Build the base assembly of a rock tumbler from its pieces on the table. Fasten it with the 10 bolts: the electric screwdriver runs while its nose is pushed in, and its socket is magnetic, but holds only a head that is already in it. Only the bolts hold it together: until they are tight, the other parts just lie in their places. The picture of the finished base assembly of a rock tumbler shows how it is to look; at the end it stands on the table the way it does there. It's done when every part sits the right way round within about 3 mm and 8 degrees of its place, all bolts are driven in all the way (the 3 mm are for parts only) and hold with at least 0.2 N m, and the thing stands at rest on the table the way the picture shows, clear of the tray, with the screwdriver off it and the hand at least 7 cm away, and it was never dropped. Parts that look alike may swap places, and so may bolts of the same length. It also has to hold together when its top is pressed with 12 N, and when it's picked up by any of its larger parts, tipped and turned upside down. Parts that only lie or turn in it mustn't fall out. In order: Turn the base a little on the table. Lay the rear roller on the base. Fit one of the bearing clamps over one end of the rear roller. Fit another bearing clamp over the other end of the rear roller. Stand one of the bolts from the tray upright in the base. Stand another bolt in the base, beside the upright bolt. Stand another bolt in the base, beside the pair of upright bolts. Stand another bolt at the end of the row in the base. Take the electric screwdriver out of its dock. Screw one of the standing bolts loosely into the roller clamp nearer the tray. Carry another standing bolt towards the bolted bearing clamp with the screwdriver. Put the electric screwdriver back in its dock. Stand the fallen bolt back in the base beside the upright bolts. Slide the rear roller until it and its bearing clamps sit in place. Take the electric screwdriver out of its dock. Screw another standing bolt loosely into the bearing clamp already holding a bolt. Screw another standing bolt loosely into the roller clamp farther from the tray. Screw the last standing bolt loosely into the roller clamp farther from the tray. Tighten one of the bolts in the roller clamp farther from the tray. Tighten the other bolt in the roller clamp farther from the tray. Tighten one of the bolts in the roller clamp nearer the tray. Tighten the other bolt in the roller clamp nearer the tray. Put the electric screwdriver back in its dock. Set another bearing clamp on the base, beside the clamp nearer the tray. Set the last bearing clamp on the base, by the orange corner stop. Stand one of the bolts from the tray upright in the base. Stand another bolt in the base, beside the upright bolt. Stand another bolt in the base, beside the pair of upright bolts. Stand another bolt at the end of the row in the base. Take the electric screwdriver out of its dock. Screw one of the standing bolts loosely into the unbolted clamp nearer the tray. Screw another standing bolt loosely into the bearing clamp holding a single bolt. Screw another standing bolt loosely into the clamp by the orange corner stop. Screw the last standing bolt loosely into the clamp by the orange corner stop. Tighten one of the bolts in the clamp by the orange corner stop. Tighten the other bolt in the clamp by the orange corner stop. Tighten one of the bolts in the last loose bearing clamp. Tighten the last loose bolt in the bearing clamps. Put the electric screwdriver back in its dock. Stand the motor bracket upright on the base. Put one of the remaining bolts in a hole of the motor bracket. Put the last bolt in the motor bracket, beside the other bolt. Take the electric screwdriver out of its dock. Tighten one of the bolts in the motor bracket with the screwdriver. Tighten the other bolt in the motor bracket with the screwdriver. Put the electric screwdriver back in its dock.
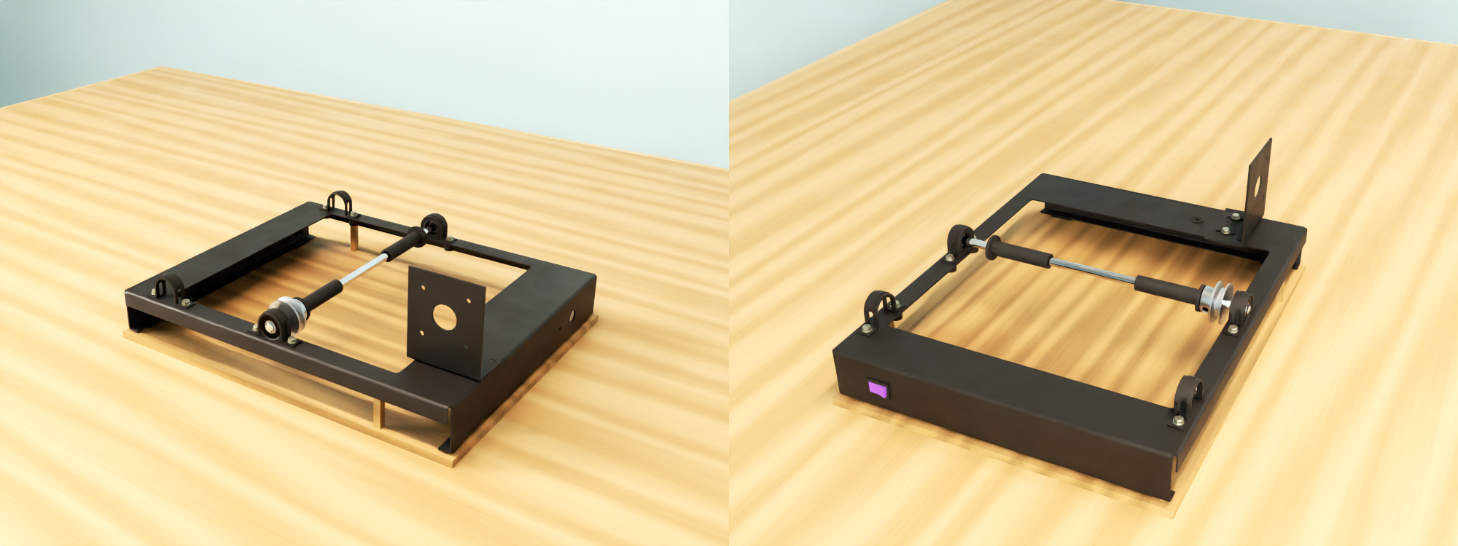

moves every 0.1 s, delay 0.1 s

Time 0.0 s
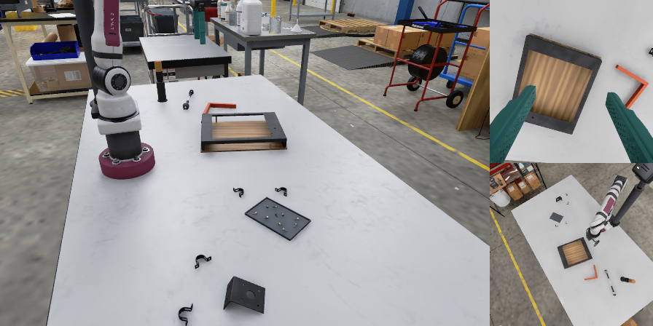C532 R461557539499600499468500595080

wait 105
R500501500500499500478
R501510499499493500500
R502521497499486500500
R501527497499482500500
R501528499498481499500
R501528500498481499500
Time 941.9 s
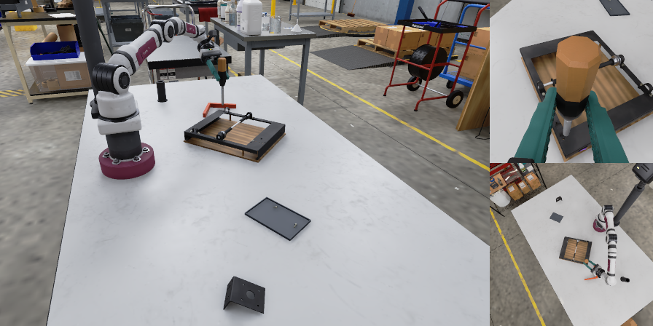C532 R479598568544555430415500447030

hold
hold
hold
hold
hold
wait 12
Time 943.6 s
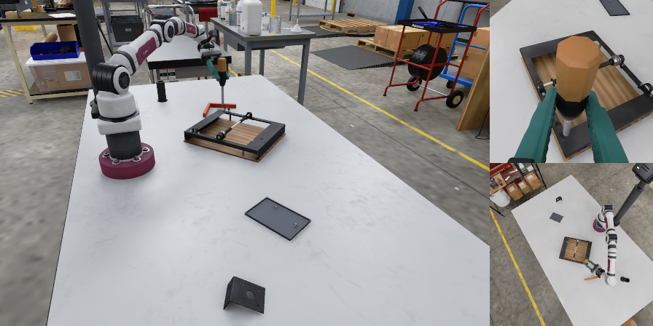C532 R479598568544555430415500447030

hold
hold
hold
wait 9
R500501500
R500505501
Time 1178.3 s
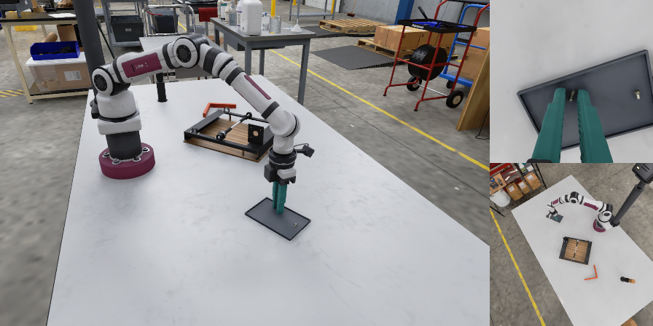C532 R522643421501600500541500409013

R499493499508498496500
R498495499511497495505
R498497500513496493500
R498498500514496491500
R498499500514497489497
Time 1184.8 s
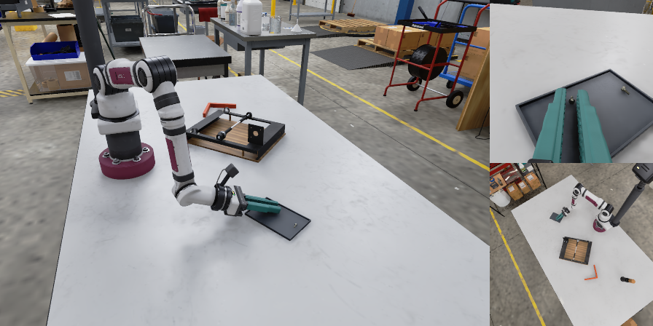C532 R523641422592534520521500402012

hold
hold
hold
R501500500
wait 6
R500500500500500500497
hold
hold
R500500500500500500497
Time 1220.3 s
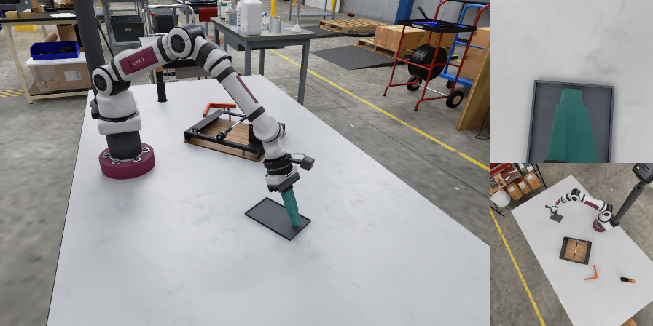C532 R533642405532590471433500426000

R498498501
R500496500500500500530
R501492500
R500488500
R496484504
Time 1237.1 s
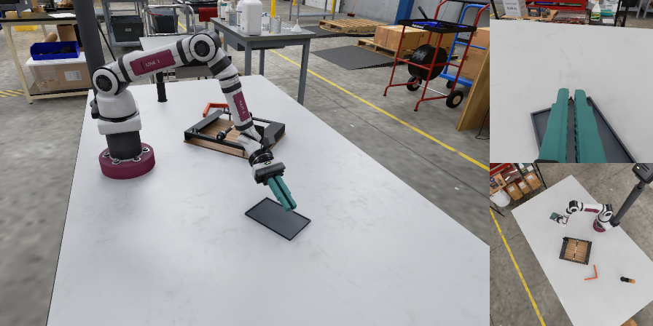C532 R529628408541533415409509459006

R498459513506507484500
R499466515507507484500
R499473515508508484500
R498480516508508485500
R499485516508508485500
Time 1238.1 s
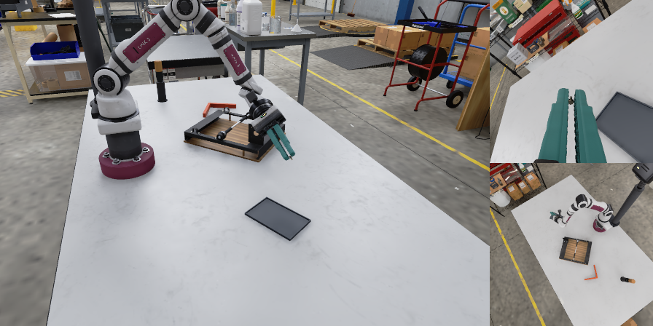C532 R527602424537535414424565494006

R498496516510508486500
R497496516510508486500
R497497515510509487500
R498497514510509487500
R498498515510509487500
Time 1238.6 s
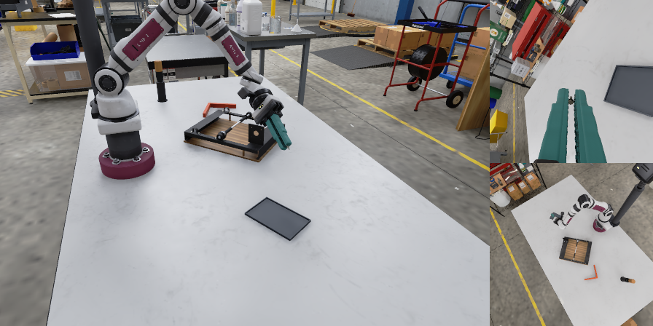C532 R526600431534540415442580515006

R499498516509509487500
R499498515509509487500
R499498515510509487500
R498498515510510487500
R498498515510510487500
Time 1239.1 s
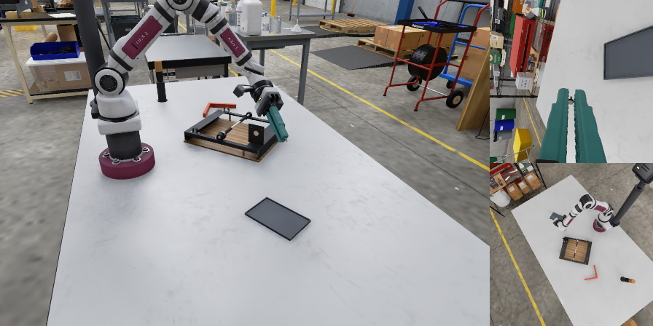C532 R525598440531548418469587539006

R498498515510510488500
R499498515510510488500
R498498515510510488500
R497498514510510488500
R498498514511510488500
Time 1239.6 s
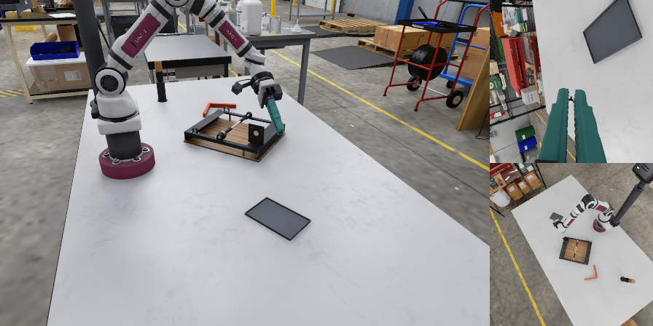C532 R524597448528556422499581558006

R499499514511511489500
R499498515510511489500
R498497515510511489500
R498497515511511489500
R498498514511511489500
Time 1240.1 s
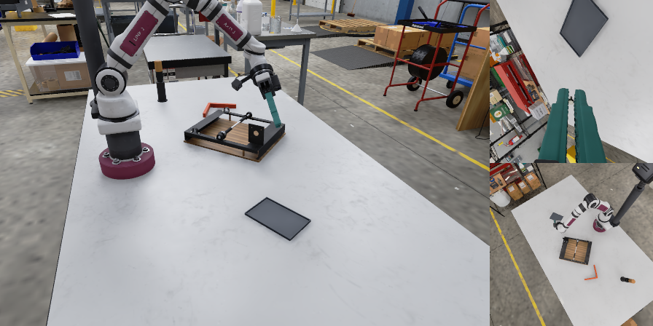C532 R523596456526564428528566569006

R498498514511512490500
R499498515511512490500
R499498515510512490500
R498499515510512491500
R498499515511512491500
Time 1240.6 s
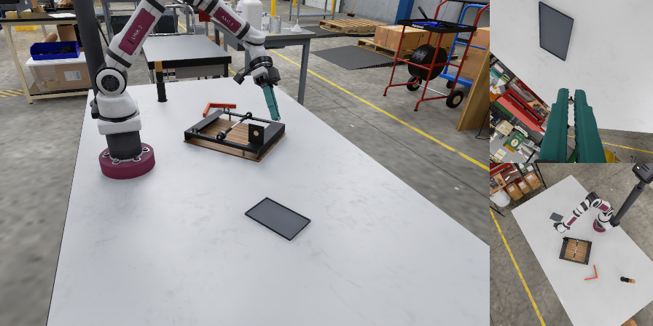C532 R522595464525573436554544571006

R498498514511513491500
R498497515511513492500
R499498515511513492500
R499498515511513492500
R498498515511513492500
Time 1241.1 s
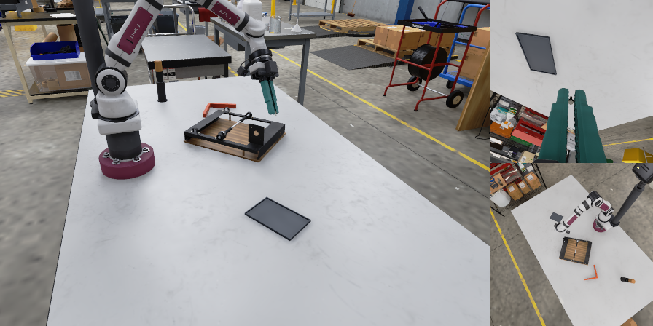C532 R521594472523581446576521562006

R498498515511513493500
R498498515511513493500
R498498515511514494500
R498499515511514494500
R498500515511514494500
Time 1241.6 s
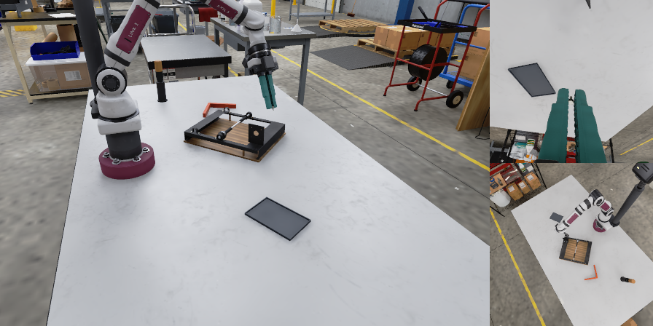C532 R520593480522588457590499543006

R497500515511514495500
R498501515512515496500
R499502516512515496500
R499503516511515497500
R499504516510515498500
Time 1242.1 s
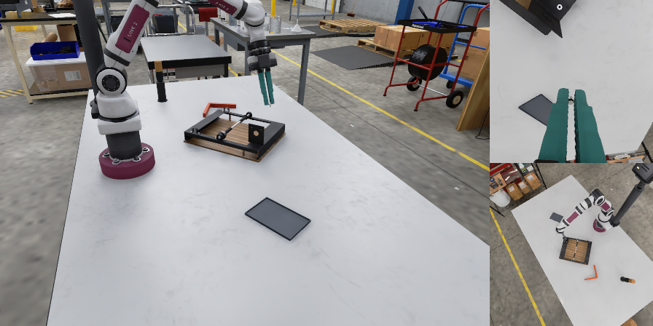C532 R519593489520593470598484515006

R499508515510515499500
R499511515511516500500
R499516515510516501500
R498523516509516503500
R498531516508515505500
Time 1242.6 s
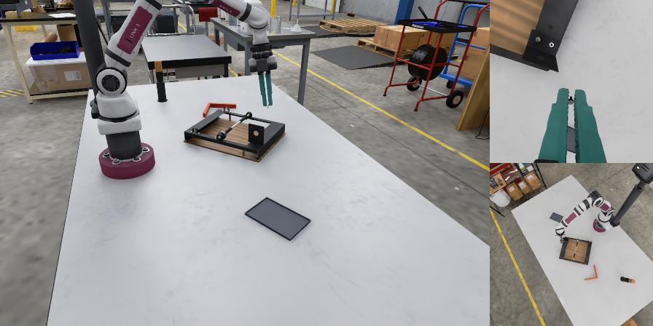C532 R518598497514597482597483483006

R499538515507515506500
R499543513505514507500
R500544510504511507500
R499537504503508505500
R497529499502505503500
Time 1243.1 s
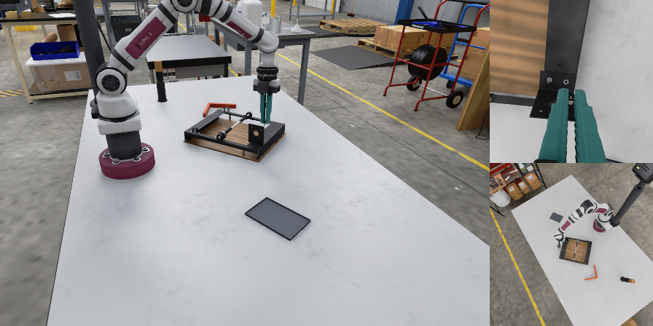C532 R517618504499599490590497457006

R496520496
R496514495
R497510496
R498508497
R499505499
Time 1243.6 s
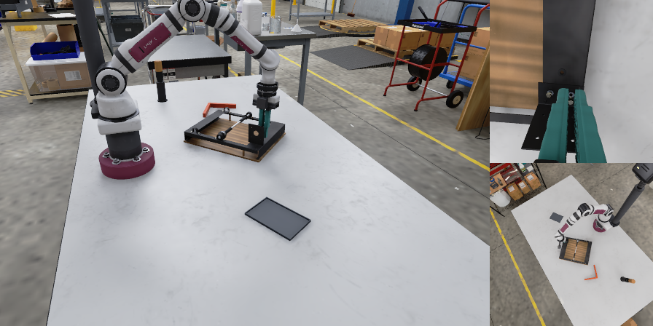C532 R516628503495600492588500453006

hold
hold
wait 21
R500500499
hold
R500501499
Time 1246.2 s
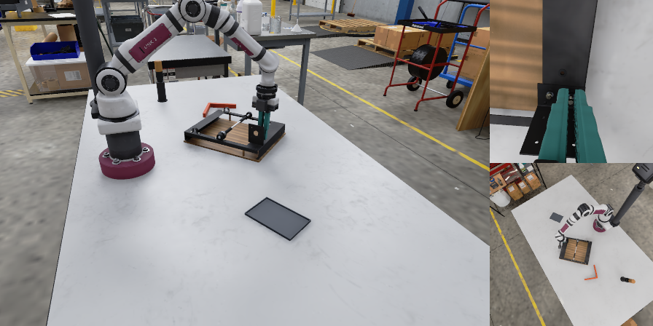C532 R515630502496600492589500453006

R500502500
R500503500
R500503500
R500502500
R500502500
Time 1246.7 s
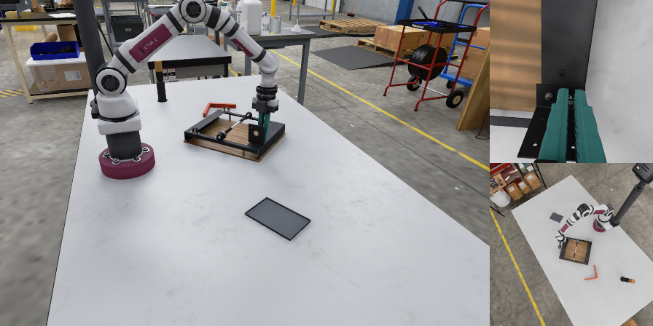C532 R515631502496600492588500453006

hold
hold
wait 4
R501501500
R501502500
R501502500
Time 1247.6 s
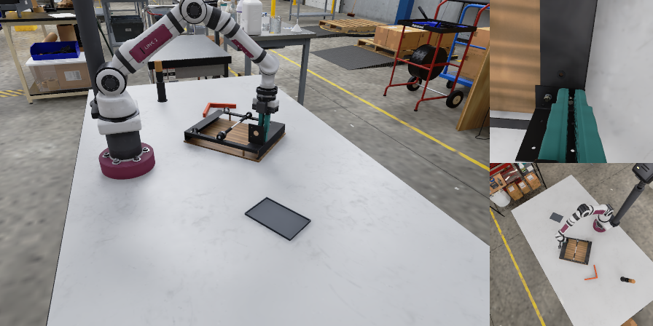C532 R516632502495600492588500453006

R501503500
hold
hold
R501502500
hold
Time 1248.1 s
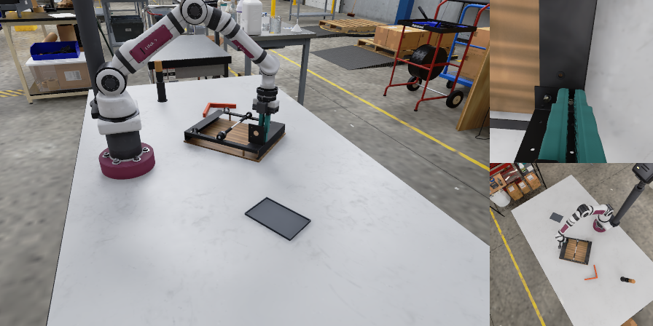C532 R516632502495600492588500453006

R500502499
hold
R499502500
hold
R499502501
R500502501
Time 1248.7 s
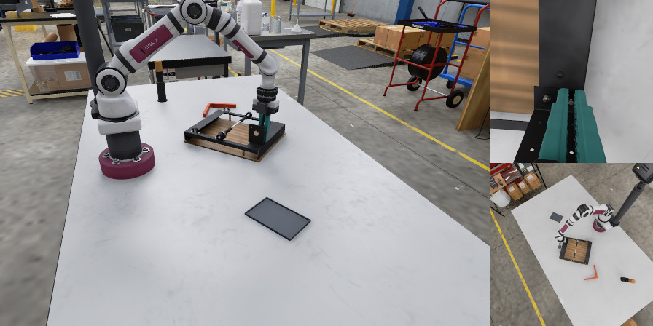C532 R516632502496600492589500454006

hold
R500502500
hold
hold
hold
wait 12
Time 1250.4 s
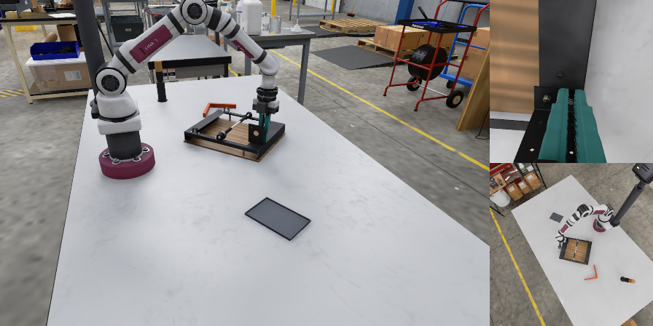C532 R516632502495600492589500453006

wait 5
R499501500
R499500500
R499498500
hold
hold
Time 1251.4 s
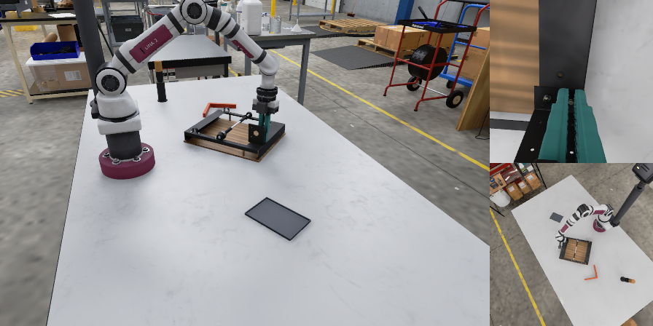C532 R516632502496600492589500454006

hold
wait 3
R500501500
R500502501
R500502501
R499502501
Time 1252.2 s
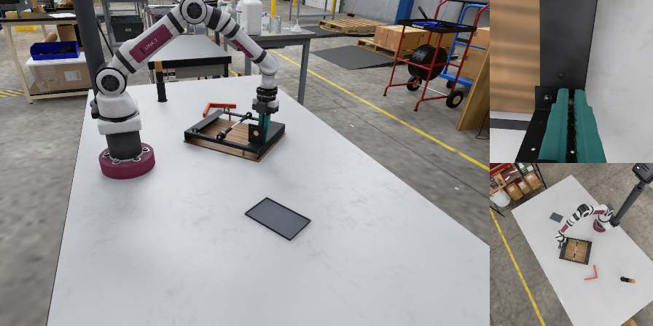C532 R516632502496600492589500453006

R500503501
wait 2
R500502500
R499502500
hold
R498502501
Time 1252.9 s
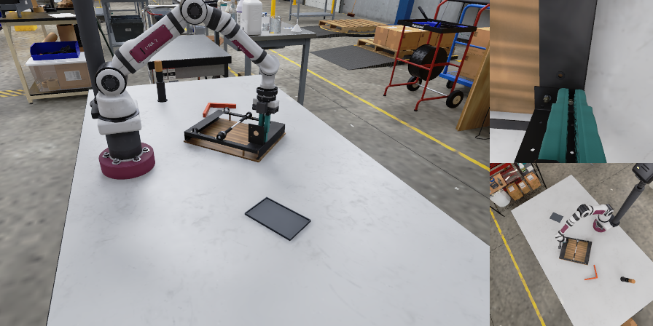C532 R516632502496600492589500454006

hold
R499502502
R500502501
hold
hold
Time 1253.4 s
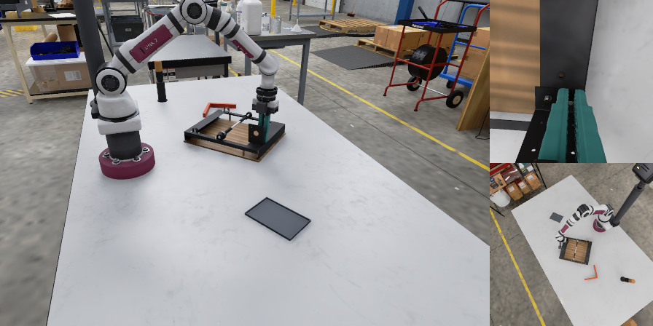C532 R516632502496600491589500454006

hold
hold
hold
hold
hold
hold
hold
hold
hold
hold
hold
hold
hold
hold
hold
hold
hold
hold
hold
hold
hold
hold
hold
hold
hold
hold
hold
hold
hold
hold
hold
hold
hold
R500502500
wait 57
R500502500500500500507
hold
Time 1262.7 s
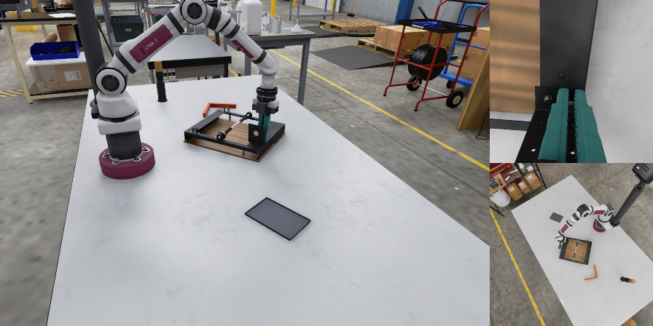C532 R516632502495600492589500453006

hold
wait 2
R500499501
R500496501
R500492501
R500490501
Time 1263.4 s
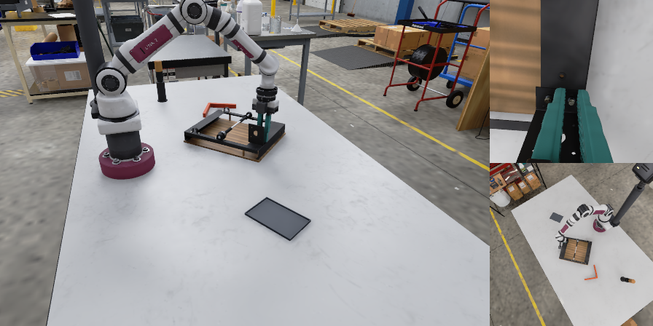C532 R515632502495600492588500453013

R496488507502499500500
R492486517504497501540
R483485526506496502540
R475484532508494503540
R470483535509493503540
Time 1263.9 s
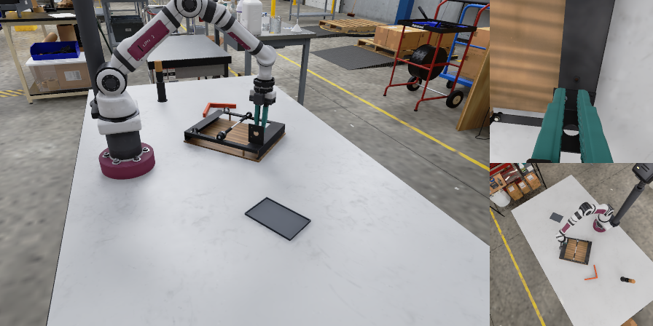C532 R512625509495600497590503457019

R469483537511492503537
R467484538512492503500
R464485538512492503500
R463485539512491503500
R464485540512491502500
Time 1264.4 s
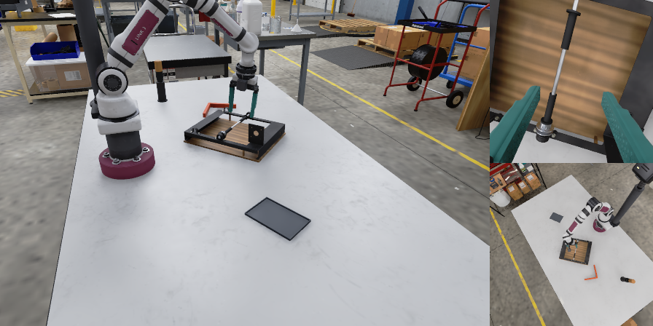C532 R495617528490599514595513471070

R465487541512491502500
R465489541512490502500
R464489541512490502500
R463488541512490502500
R463487540512490502500
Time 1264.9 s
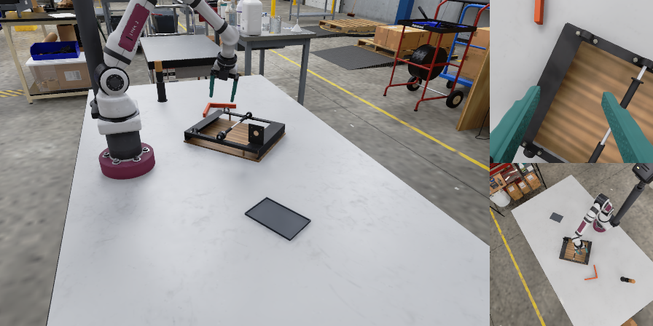C532 R476610549485594531598519492070

R464486539512490501500
R463486539511489501500
R462487539511489501500
R462488540512490501500
R464489540512490501500
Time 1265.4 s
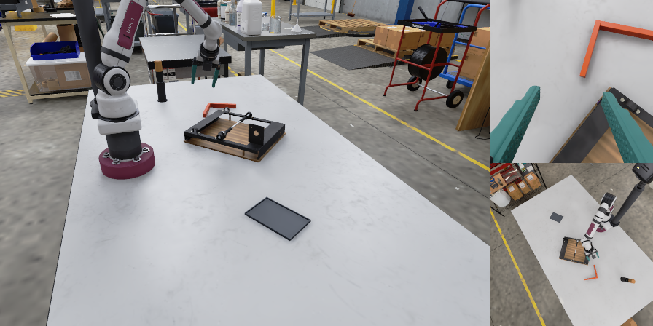C532 R456603570477586544597519514070

R465489539512490501500
R464490538512490501500
R464491539512491500500
R464491541512491500500
R463492541511492501500
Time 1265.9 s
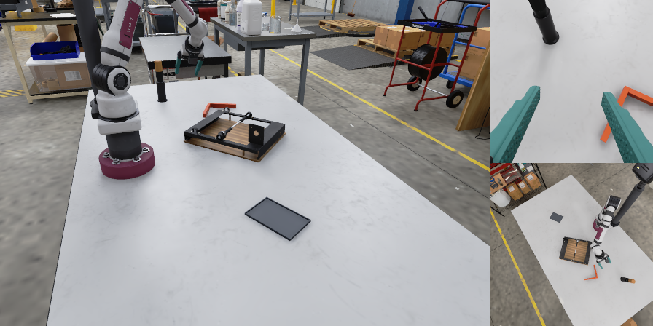C532 R437598591468576556593514534070

R462492541511492501500
R462491540512493501500
R462491539512493501500
R464493537511494500500
R466495534510495500500
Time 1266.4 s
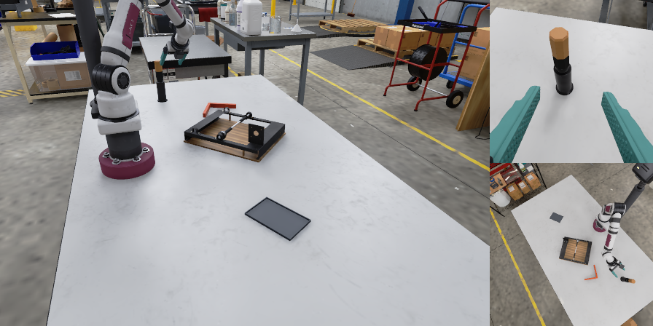C532 R417594612459565564587507549070

R471497530508496501500
R477498526507497501500
R485499517505498501500
R494500507
R499500502
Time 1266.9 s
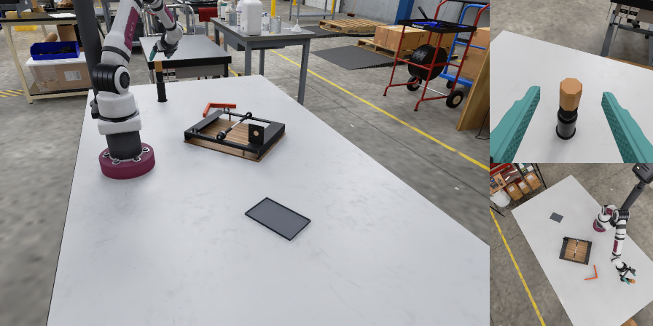C532 R403592626454556568583501556070

hold
hold
R500500500
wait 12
R499506502500500500480
R497517504
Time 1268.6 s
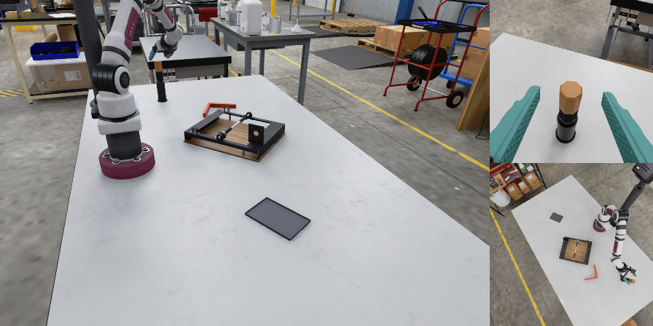C532 R403592626453556569583501556070

R496526506
R495530508
R495530508
R496528507
R496524506
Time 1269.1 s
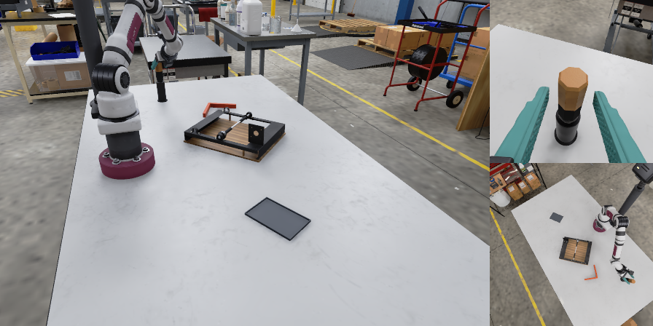C532 R401603629453556569583501556050

R497519505
R498515504
R498513503
R498510502
hold
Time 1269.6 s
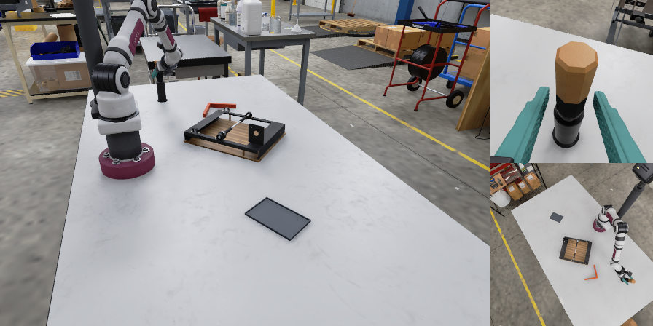C532 R399615632453555569583501556050

hold
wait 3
R500500500500500500460
R500500500500500500460
R500500500500500500460
R500500500500500500460
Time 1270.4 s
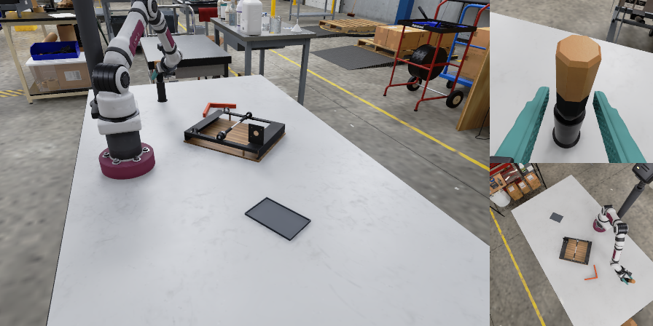C532 R399616632453555569583501556050

R500500500500500500468
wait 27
R500498500
R500489500
R500477500
R500466500
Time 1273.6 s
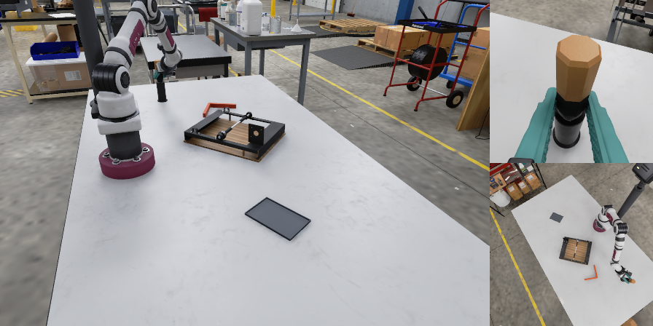C532 R399615632454556569583501556030

R500460501
R501455500501499499500
R503454497501498498500
R506460491502496495500
R510468486503494492500
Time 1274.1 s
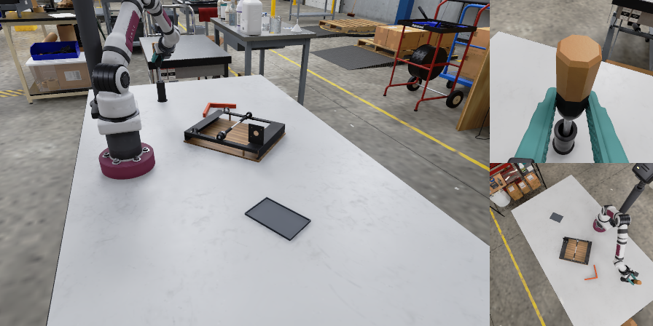C532 R399594632454556569583499556030

R515477483504493488500
R518484481504491486500
R520487480504490485500
R520488479504490485500
R521489479504490484500
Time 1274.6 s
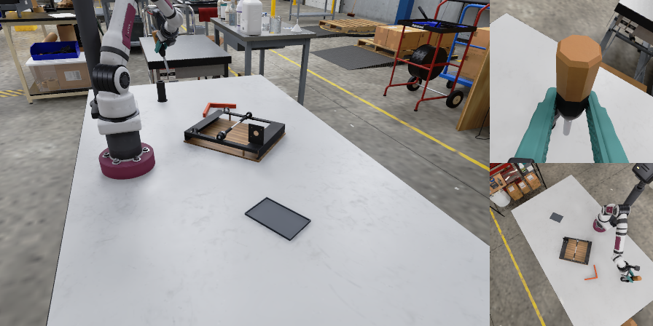C532 R407582623457561567571478566030

R520490478503490484500
R520491477502490484500
R519492477502490484500
R518493477502489484500
R518494477501489484500
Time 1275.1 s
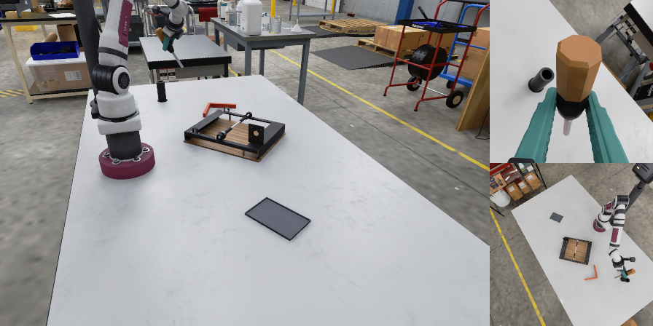C532 R418576611464568564549455575030

R519493477501490484500
R520492476501490484500
R521493477500489484500
R522495478499489484500
R521496478498490484500
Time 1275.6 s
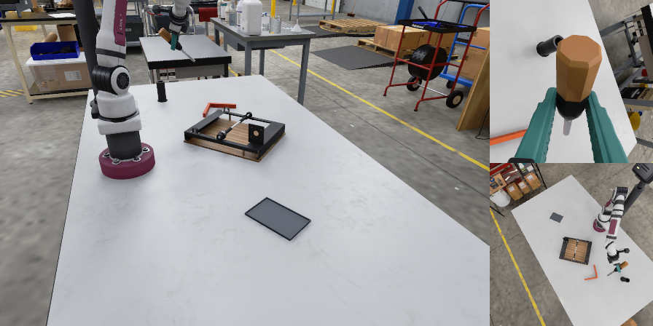C532 R428572599474576560519443580030

R522496478498490484500
R521497478497489484500
R521498478497489484500
R520499479496489485500
R520500479495489485500
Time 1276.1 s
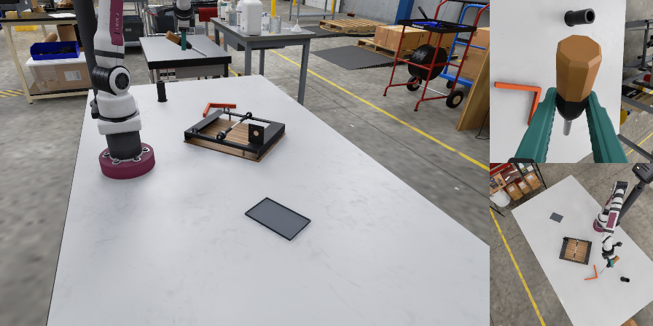C532 R440570587486583554487445582030

R520500478495489485500
R521500477494489485500
R521501477493489486500
R520501477493489486500
R520501476492489486500
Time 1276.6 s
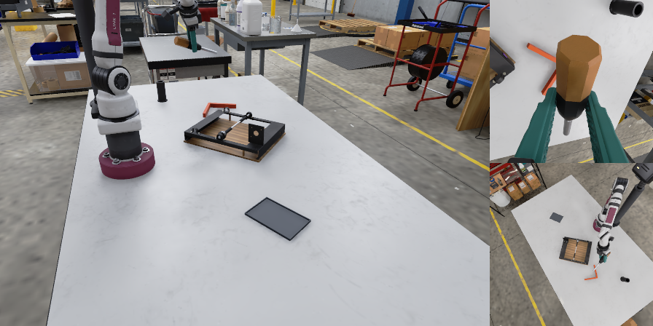C532 R450570576499590544457460581030

R521501476491489487500
R521501476490488488500
R521501476490488488500
R521501476489489488500
R521502477489489489500
